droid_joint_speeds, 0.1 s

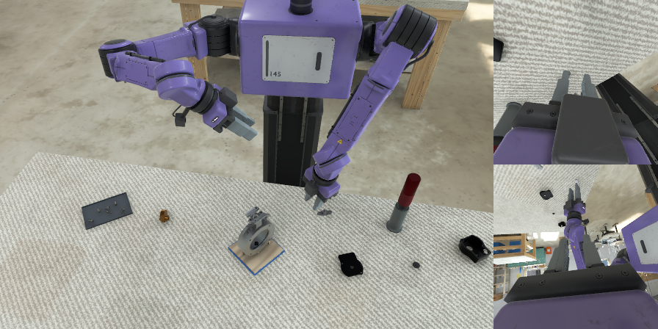R joints 95 55 103 104 -18 -95 -24, 447 -101 414, -19 68 -71, -97 -26 1, 30. L joints 128 -1 24 113 -17 -27 -2, 386 78 96, -12 -12 -99, -73 -67 17, 27. Torso joints 787. Camera 1136 -5 1008, -69 -10 -72, -12 99 -3

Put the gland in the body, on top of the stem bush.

[0.00, -0.01, 0.00, -0.01, 0.00, 0.00, 0.00, 0.69, -0.02, -0.37, -0.20, 0.19, -0.47, 0.51, -0.29, 0.71, 0.000]
